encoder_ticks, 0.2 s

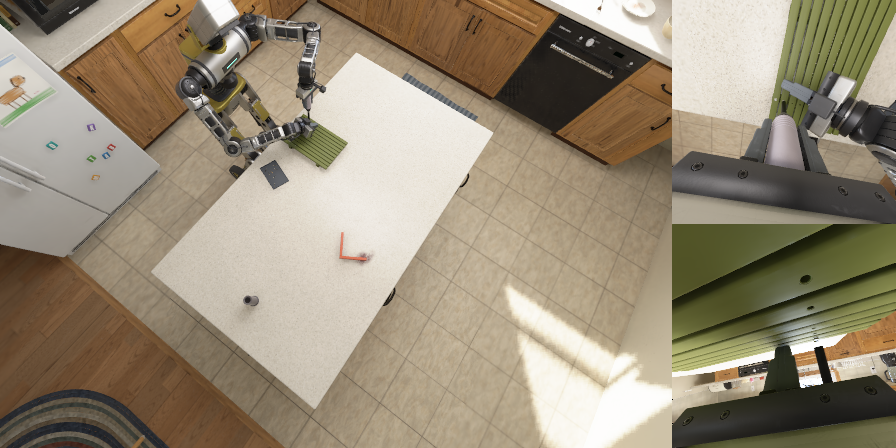R joints 42 13 -54 84 67 -51 147, 490 106 50, 20 80 -57, -97 24 0, 0. L joints 88 31 -77 97 90 -102 62, 448 109 190, 0 0 -100, -7 -100 0, 34. Torso joints 347. Base. Camera 1066 -690 1364, -13 27 -95, 85 53 4
2530,2194,1435,3001,2816,1463,3724,0,3053,2399,1170,3150,3072,887,2750,34,347,0,0,2048

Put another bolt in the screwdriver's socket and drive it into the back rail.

2530,2194,1433,2998,2814,1462,3724,0,3054,2399,1171,3150,3073,886,2750,24,347,0,0,2048
